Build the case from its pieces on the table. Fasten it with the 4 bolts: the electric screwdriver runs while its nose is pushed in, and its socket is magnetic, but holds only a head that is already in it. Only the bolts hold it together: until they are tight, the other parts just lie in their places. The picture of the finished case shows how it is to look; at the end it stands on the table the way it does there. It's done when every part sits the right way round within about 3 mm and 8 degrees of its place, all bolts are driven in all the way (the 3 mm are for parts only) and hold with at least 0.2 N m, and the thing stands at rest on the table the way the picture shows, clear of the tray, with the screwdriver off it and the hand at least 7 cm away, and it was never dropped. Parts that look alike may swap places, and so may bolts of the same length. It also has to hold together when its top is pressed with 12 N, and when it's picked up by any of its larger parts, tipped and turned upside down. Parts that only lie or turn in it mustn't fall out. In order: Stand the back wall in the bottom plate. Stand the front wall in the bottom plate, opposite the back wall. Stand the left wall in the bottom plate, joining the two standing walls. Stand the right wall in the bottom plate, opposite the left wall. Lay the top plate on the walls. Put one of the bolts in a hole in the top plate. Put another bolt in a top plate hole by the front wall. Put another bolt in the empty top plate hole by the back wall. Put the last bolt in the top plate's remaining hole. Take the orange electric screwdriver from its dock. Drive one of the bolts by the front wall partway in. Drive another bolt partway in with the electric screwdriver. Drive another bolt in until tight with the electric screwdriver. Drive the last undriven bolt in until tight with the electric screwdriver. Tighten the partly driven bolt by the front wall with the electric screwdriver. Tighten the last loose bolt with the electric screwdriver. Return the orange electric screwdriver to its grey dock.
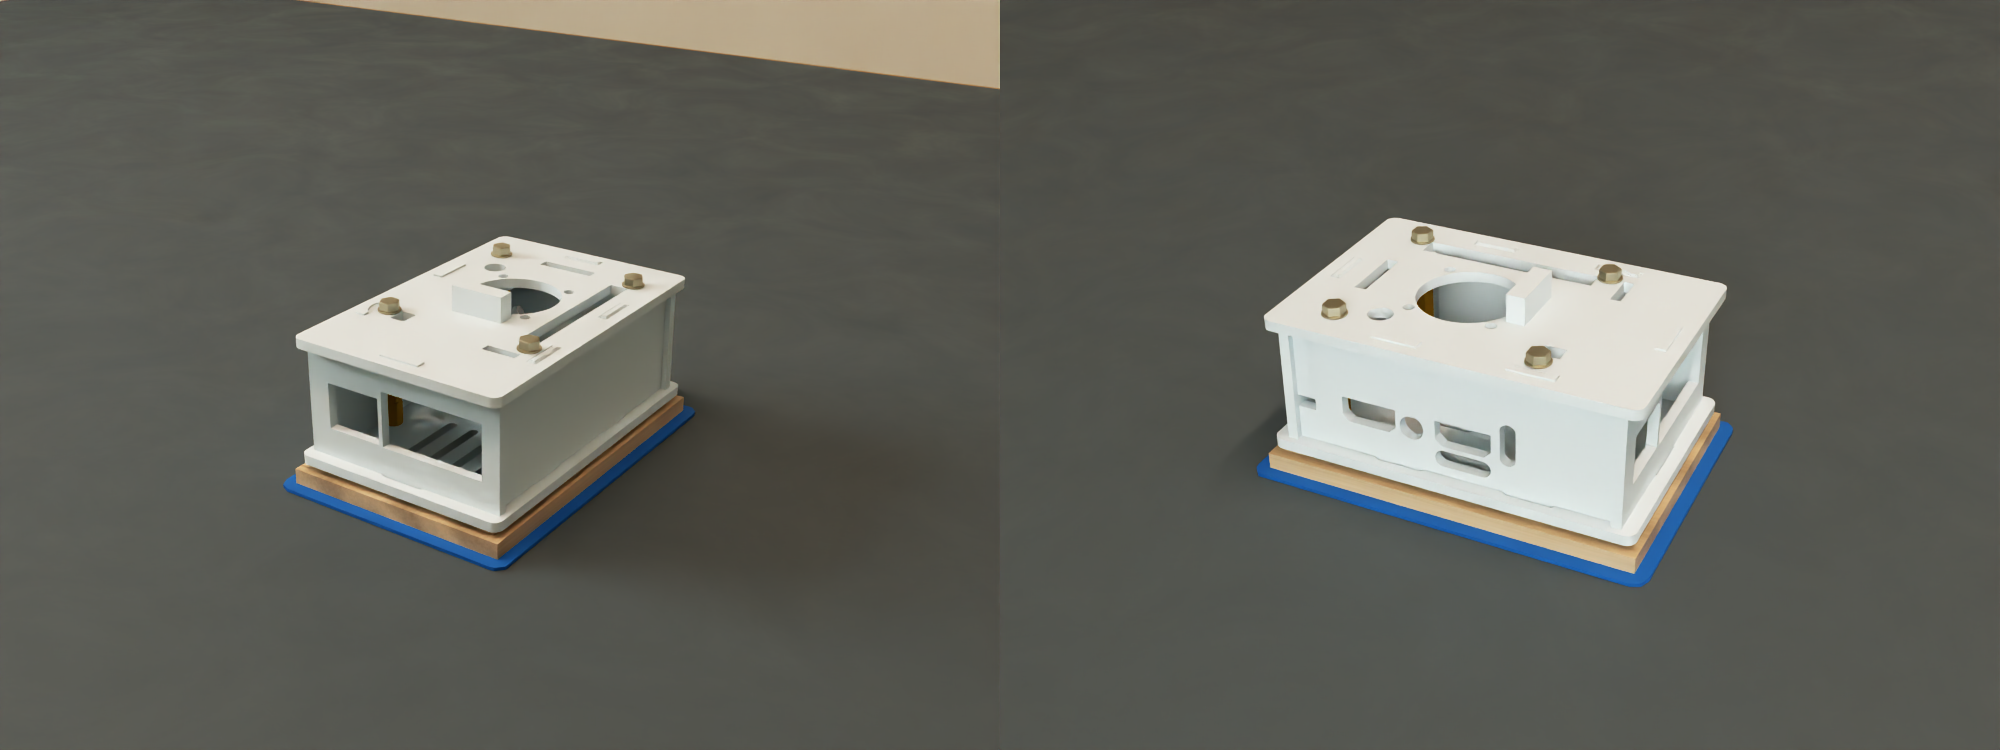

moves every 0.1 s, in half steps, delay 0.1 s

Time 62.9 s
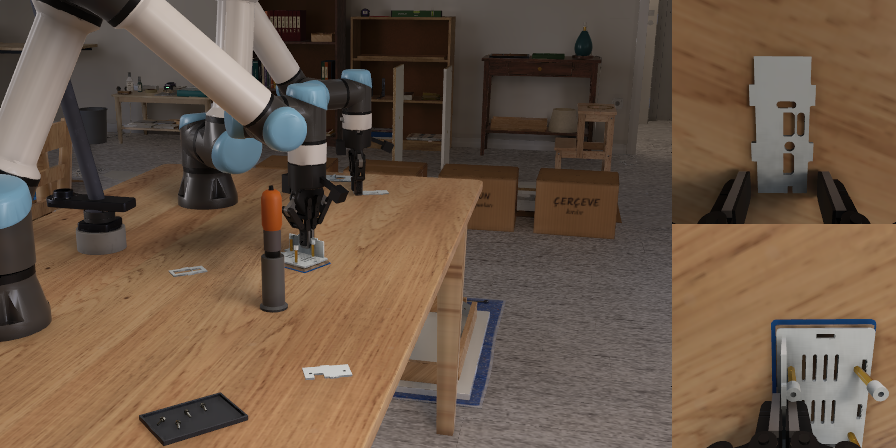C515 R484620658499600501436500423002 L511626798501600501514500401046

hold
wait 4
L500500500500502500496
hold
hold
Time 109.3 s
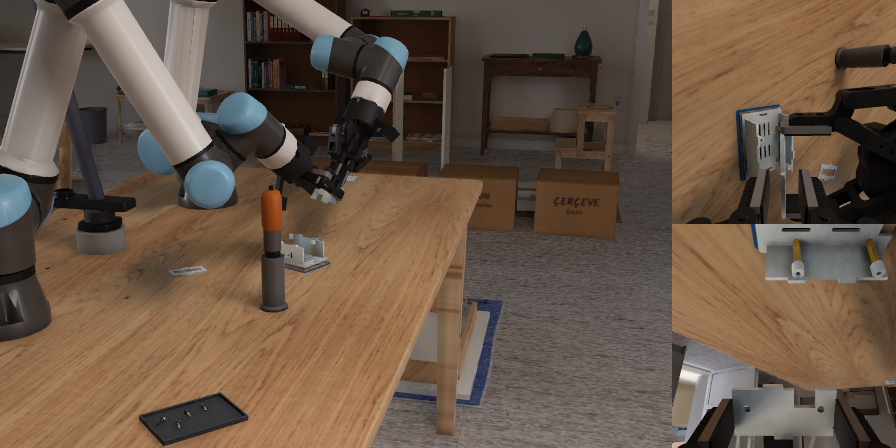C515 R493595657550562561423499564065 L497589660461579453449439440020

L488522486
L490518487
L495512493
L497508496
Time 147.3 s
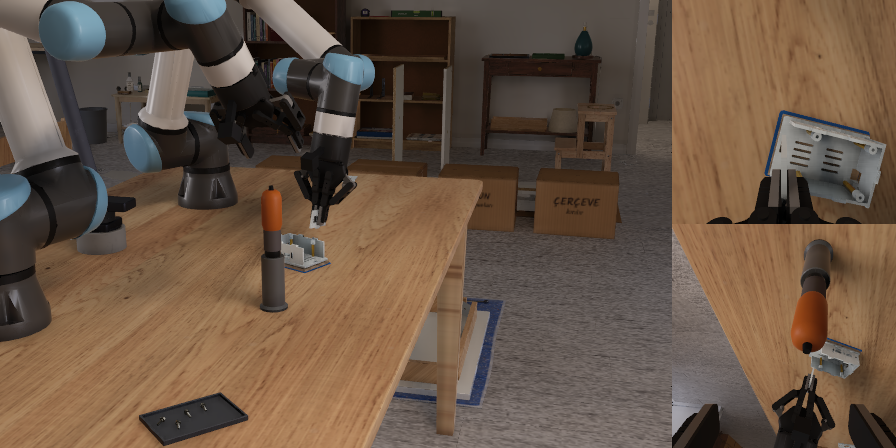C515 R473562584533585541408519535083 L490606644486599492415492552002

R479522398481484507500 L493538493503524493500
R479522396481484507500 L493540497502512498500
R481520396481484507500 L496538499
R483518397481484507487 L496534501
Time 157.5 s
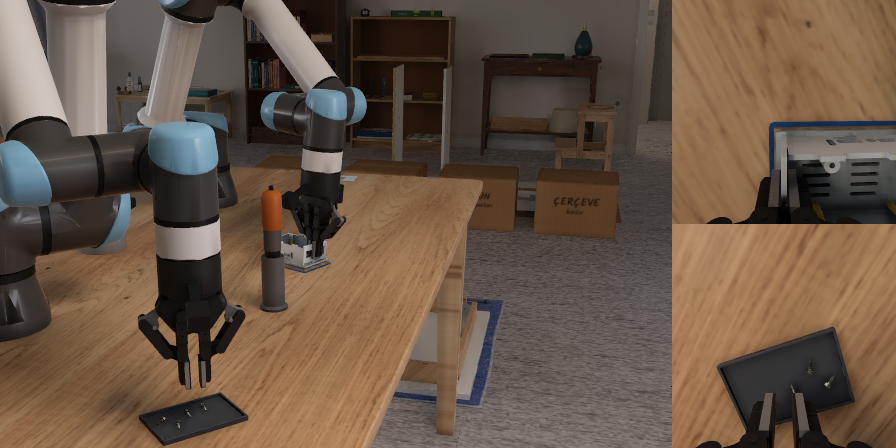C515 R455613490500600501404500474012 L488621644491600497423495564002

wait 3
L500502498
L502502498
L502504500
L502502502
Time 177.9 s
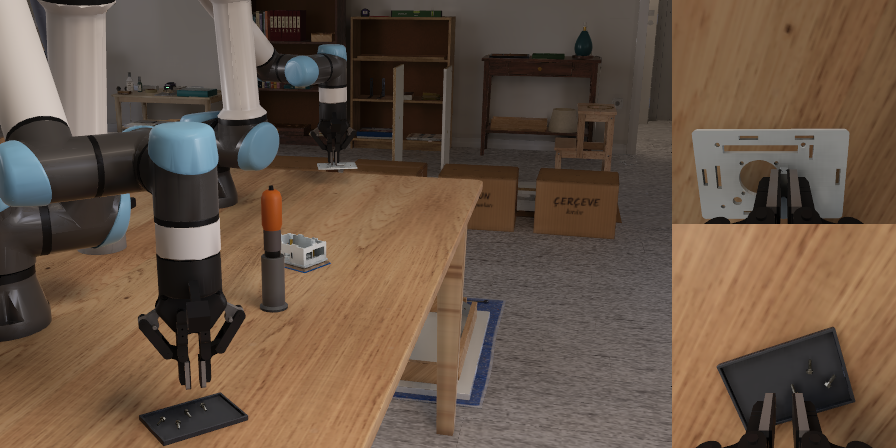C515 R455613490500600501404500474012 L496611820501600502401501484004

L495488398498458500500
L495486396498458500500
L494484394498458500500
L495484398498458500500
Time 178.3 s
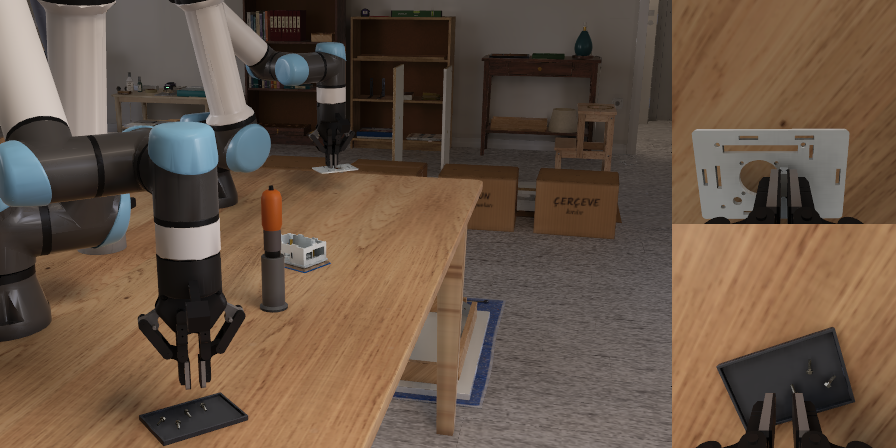C515 R455613490500600501404500474012 L495608798501600502412502453004

L495484400498458498500
L495486398498458498500
L495486396498458500500
L495486396496458501500
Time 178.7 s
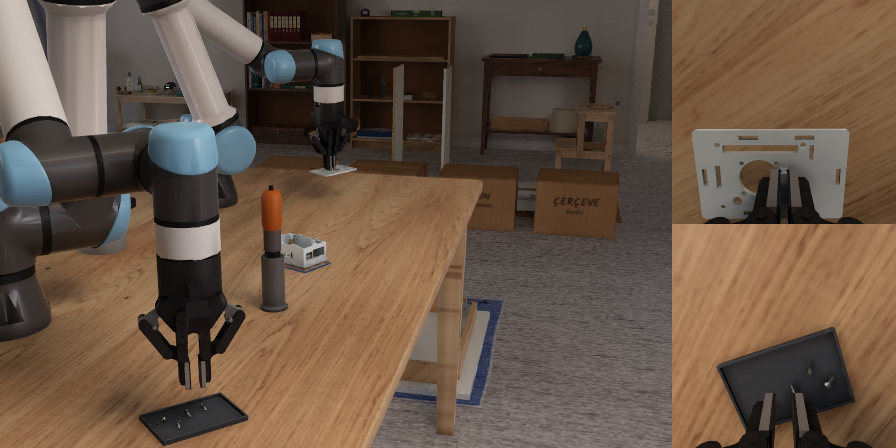C515 R455613490500600501404500474012 L494605775501600503431503428004

L495486396496458501500
L495486396498458498500
L495488398498458498500
L495490398496458501500
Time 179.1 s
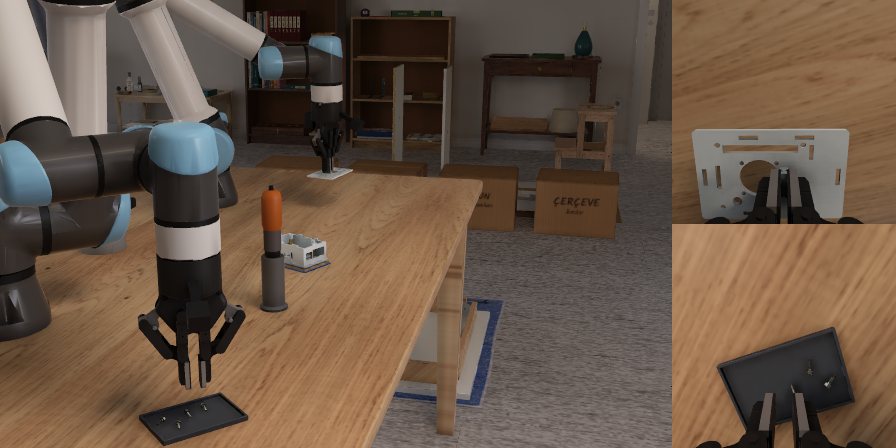C515 R455613490500600501404500474012 L492602752501600503458503409004

L495490396496458501500
L496488393498458500500
L496488393498458500500
L497488395498458498500
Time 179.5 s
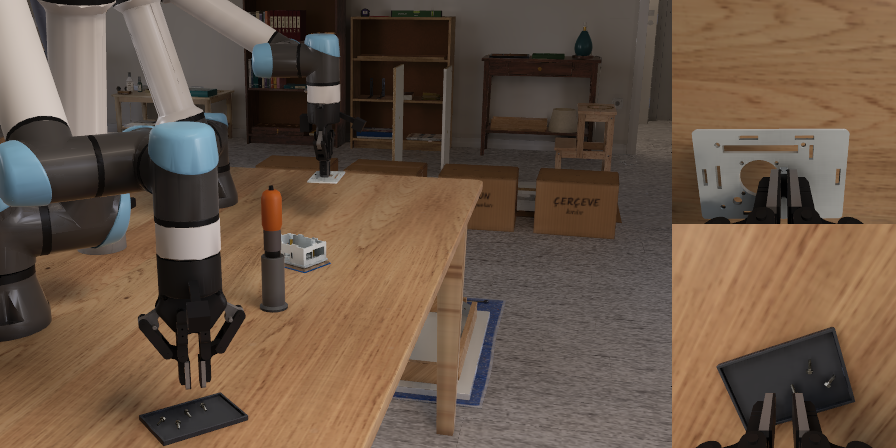C515 R455613490500600501404500474012 L491600729501600503489503401004

L497488397498458498500
L497488399496460501500
L497488397496458501500
L497486397498458498500
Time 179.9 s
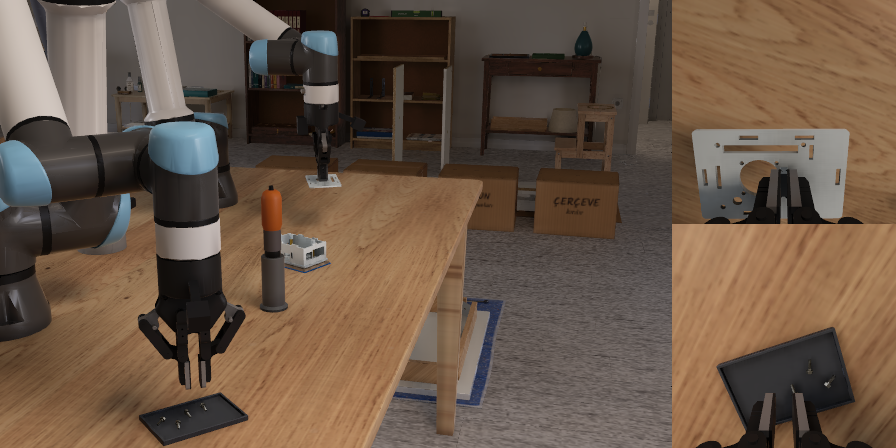C515 R455613490500600501404500474012 L490597707501600502520502402004

L495486398498458498500
L495488400498458500500
L497488399498458500500
L497488395498458500500
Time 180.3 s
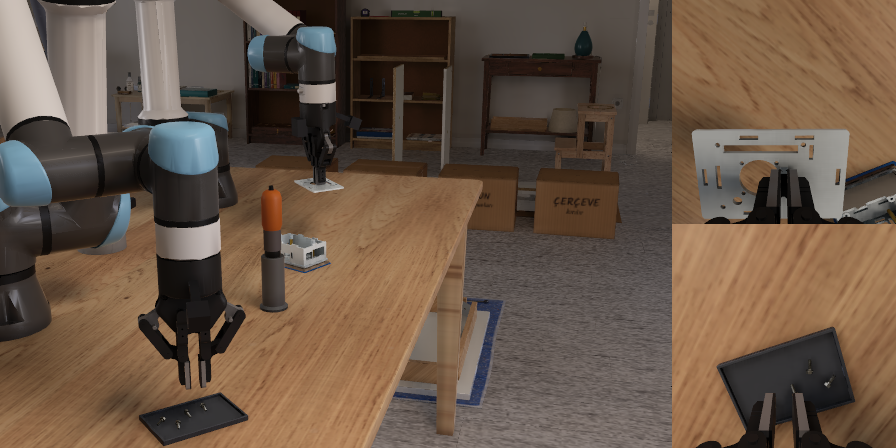C515 R455613490500600501404500474012 L489594685501600502550501414004

L497488397496460499500
L497490411496466499500
L498492432498474500500
L499494452498482500500
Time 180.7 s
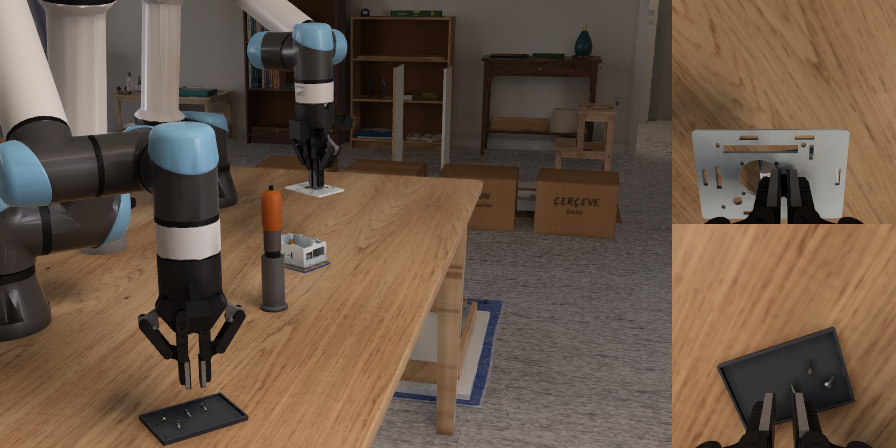C515 R455613490500600501404500474012 L488591665501600501572500431004

L500498474498490500500
L502500490
L502502498
hold
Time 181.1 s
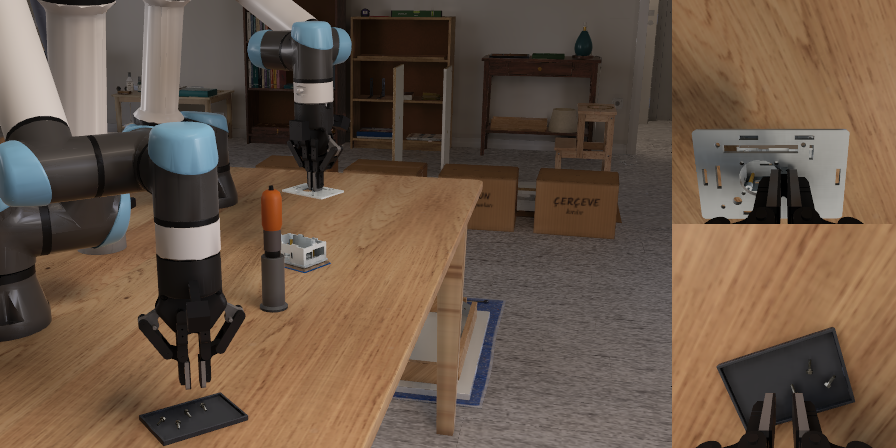C515 R455613490500600501404500474012 L488591660501600501577500436004

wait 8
L500502500
L497508496502500502500
L493516493505500503500
L490528487507500505500
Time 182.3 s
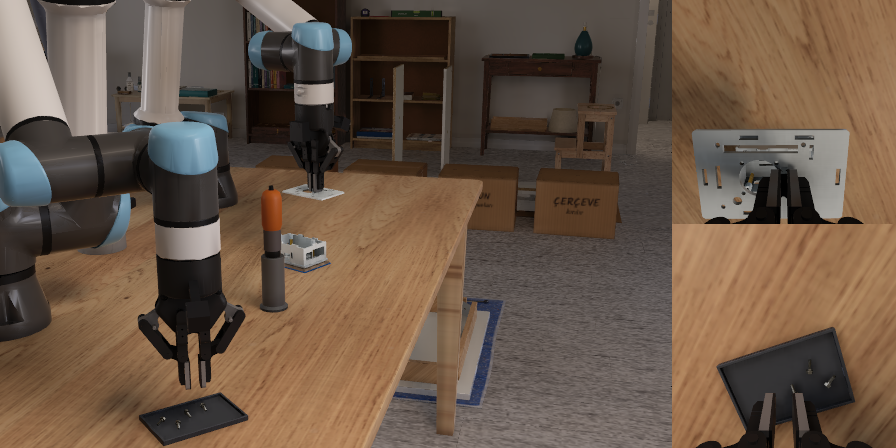C515 R455613490500600501404500474012 L488592659500600502577501436004

L489538479509498507500
L487550478511498508500
L485552478511500508500
L485546480509500507500
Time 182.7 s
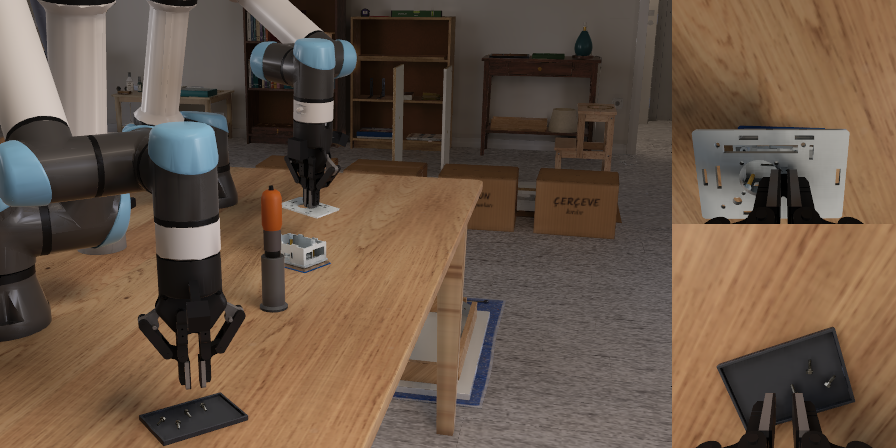C515 R455613490500600501404500474012 L485602655495599510577510437004

L485538484507500507500
L490526489505500505500
L493516493
L497506496
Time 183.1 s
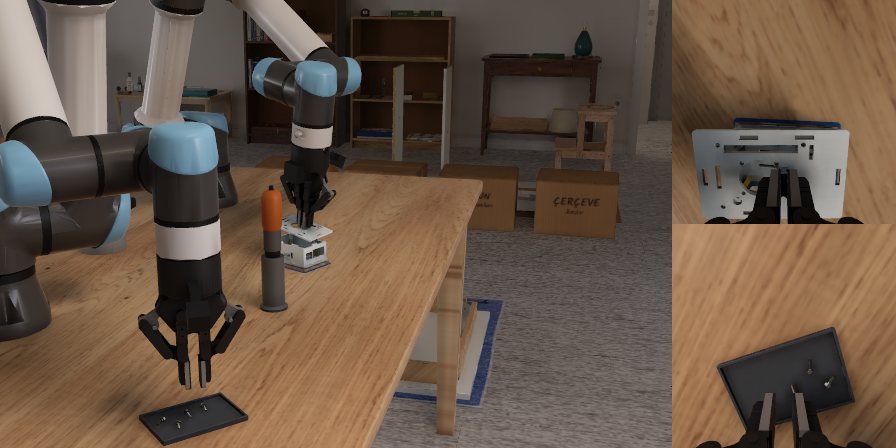C515 R455613490500600501404500474012 L482609652490598515576517438004

L500500500500500500500
hold
L500500500
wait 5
L500500498
L497500494
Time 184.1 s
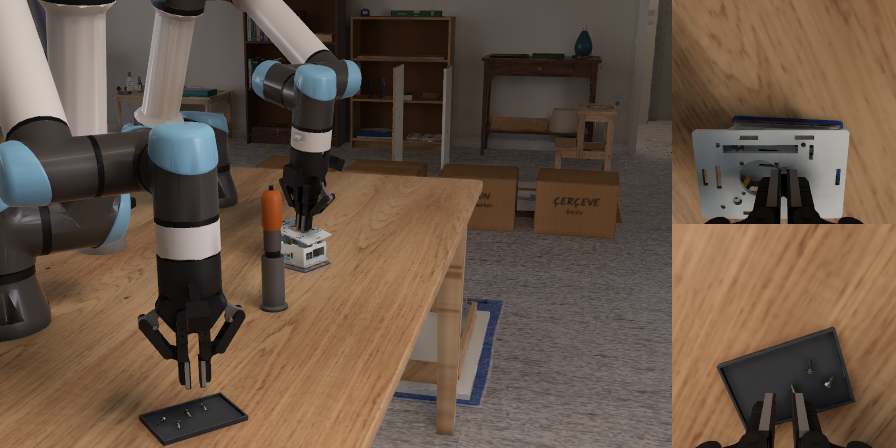C515 R455613490500600501404500474012 L482610651490598515576517438004

L495500491
L492500489
L492502489
L495504493
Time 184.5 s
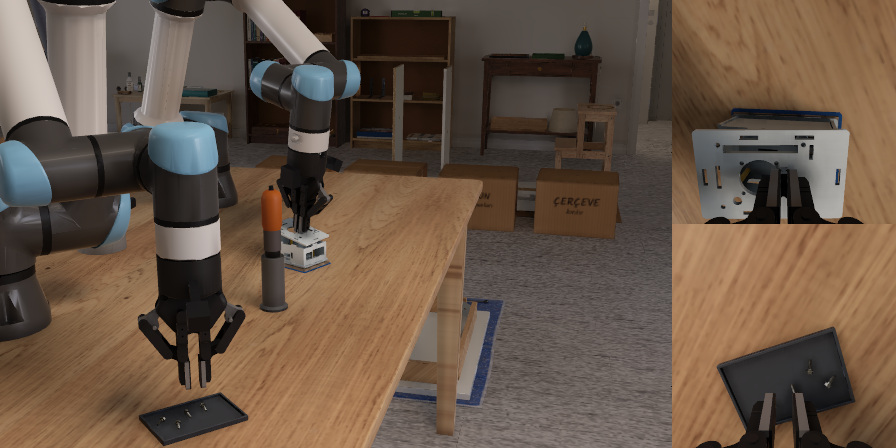C515 R455613490500600501404500474012 L481610649490598515576517438004

L497506496
L498506498
L498506500
hold
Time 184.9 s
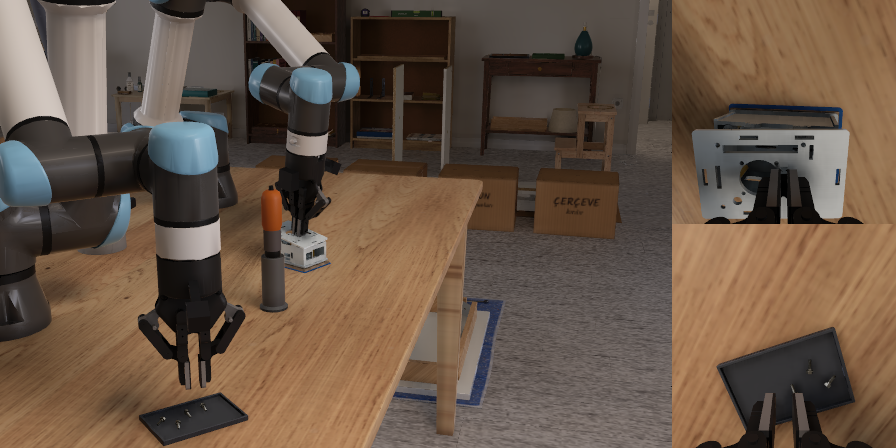C515 R455613490500600501404500474012 L480611649490598515576517438004

L498500502
L496500503
L496500503
hold
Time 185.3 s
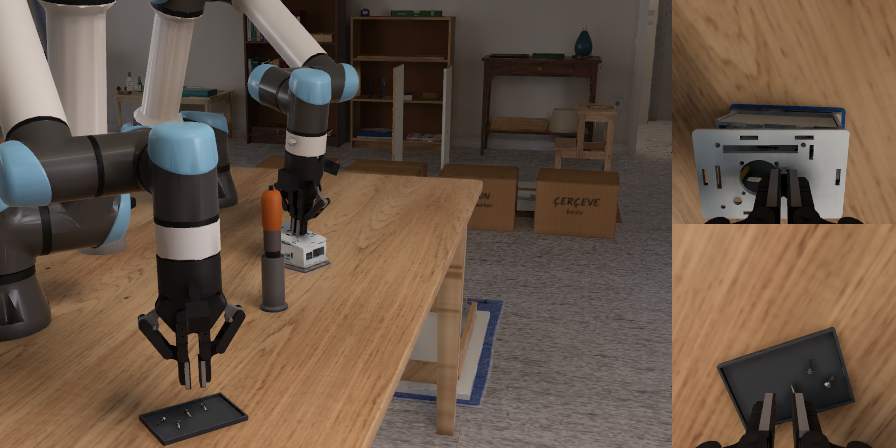C515 R455613490500600501404500474012 L480611649490598515576517438004

hold
hold
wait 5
L500502500500500498500
L502504500497500496500
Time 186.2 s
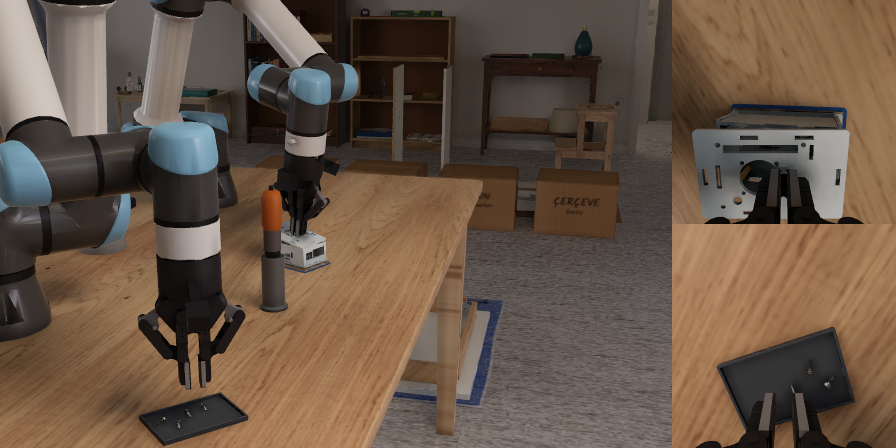C515 R455613490500600501404500474012 L480611649490598515576517438004

L502504500495500495500
hold
L500504500497500496500
hold
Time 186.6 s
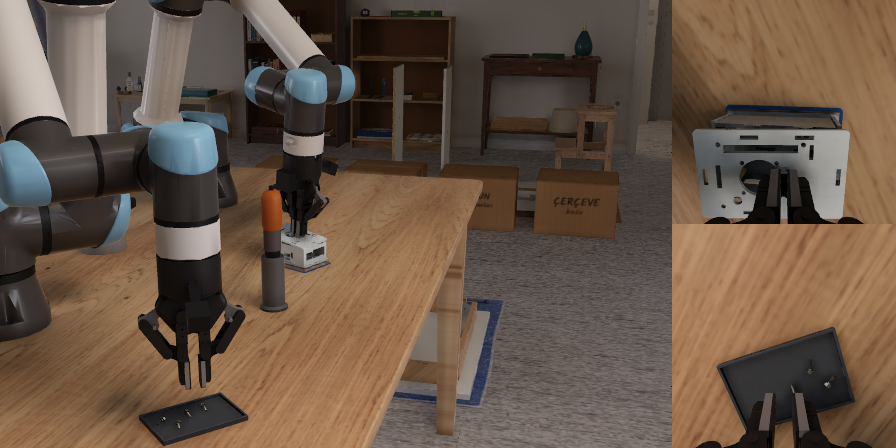C515 R455613490500600501404500474012 L480612649494599512577513437004

L500502502
L503502504
L503500506500500500500
hold
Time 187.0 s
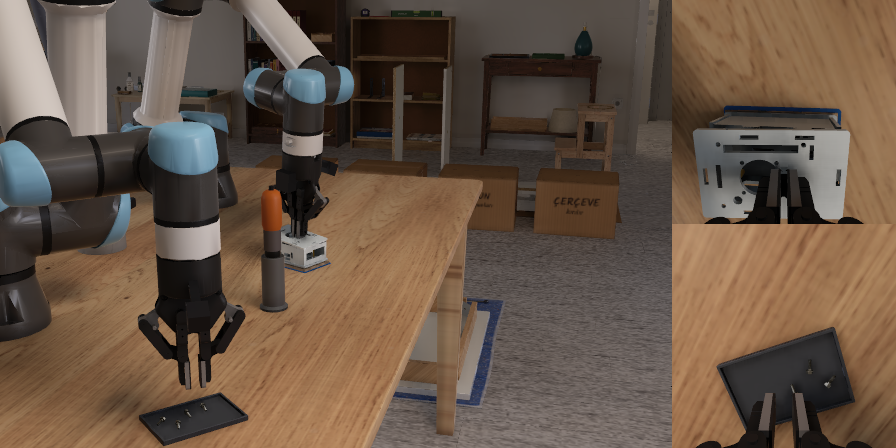C515 R455613490500600501404500474012 L480612650494599511577512437004

L500502502498500500500
hold
L500500502
hold
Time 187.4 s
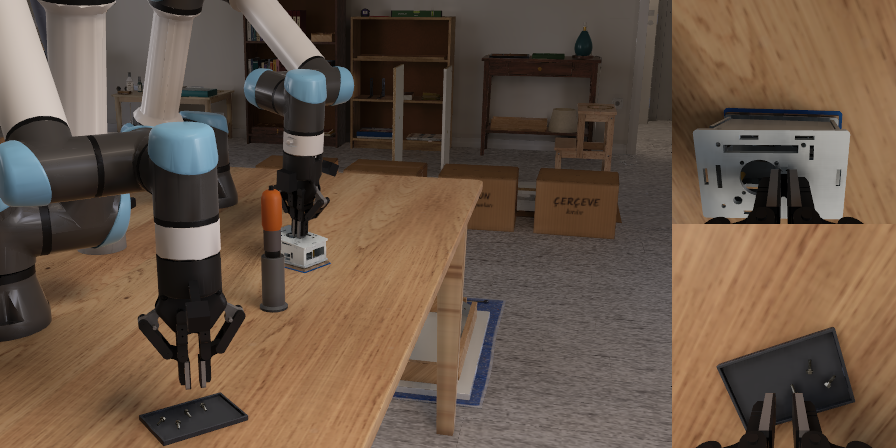C515 R455613490500600501404500474012 L480612650494599510577511437004

hold
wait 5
L502500500500500502500
L502502500498500502500
L502502500496500501500
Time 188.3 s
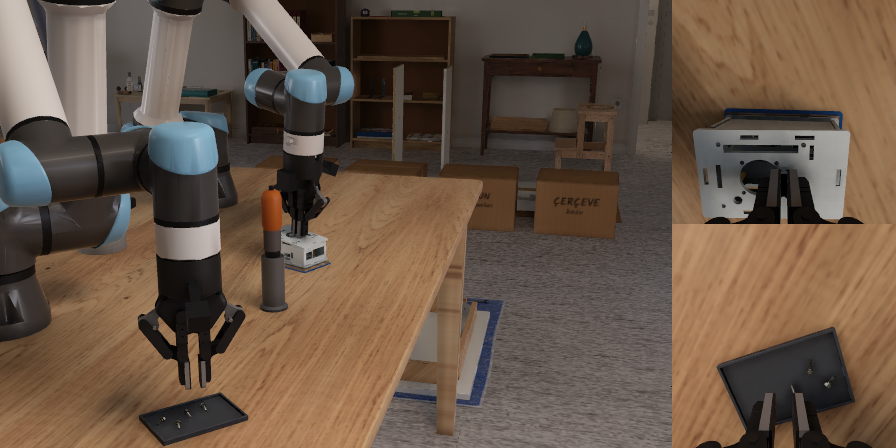C515 R455613490500600501404500474012 L481612650493599510577512437004

L500502498
L500502498498500500500
L498502498
L498502498
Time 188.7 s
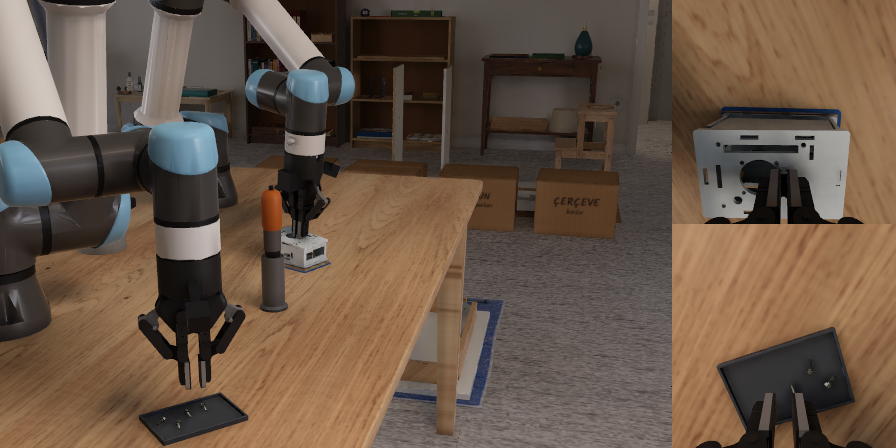C515 R455613490500600501404500474012 L481612650493599508577511437004

L496502499498500500500
L496502503
L497502505496500499500
L499502504493500497500
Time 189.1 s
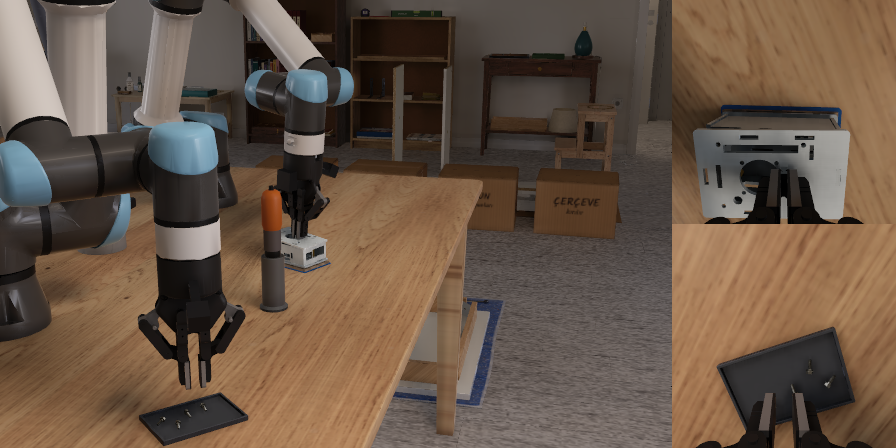C515 R455613490500600501404500474012 L480612650493600506577509437004

L499504504493500495500
L498506502493500495500
L498506500495500495500
L500506498497500496500
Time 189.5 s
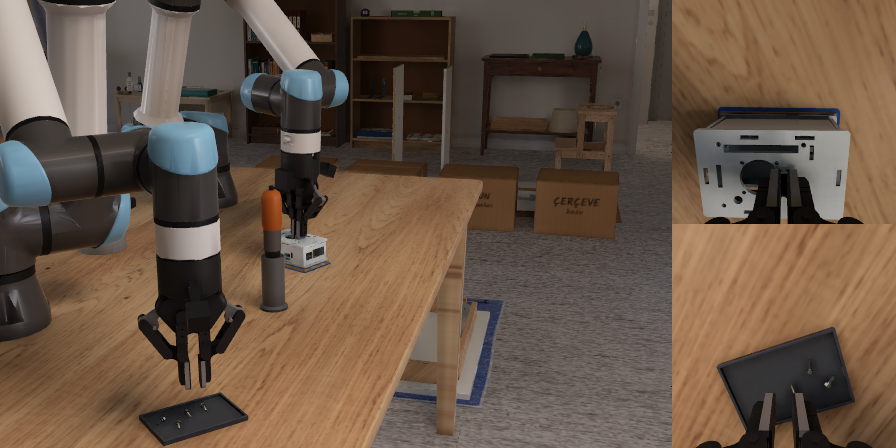C515 R455613490500600501404500474012 L480613650498600502577503436004

L502506498498500498500
L502506498
hold
L498506500500500502500
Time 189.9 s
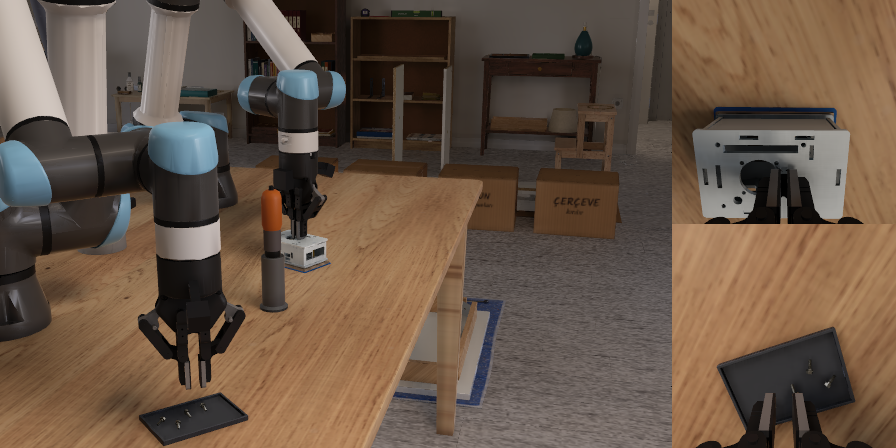C515 R455613490500600501404500474012 L480613650499600501577501436004

hold
hold
hold
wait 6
L498504500
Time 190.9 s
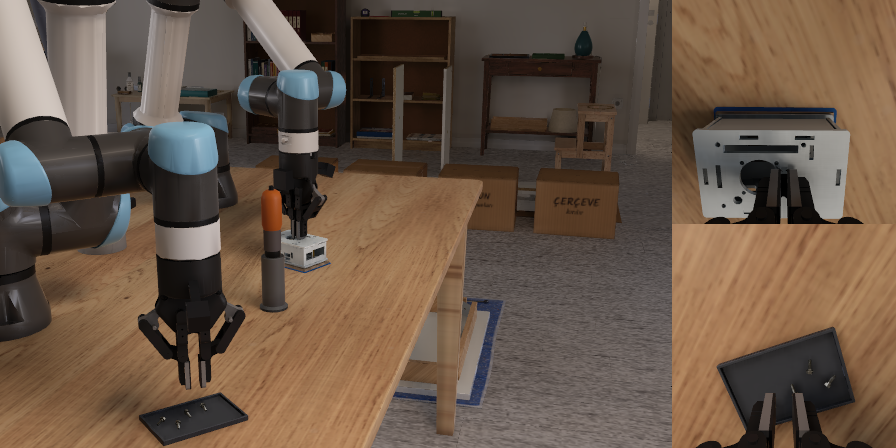C515 R455613490500600501404500474012 L480613650499600501577501436004

L498502500500500500500
L498500500
L498500500500498500500
L500500500
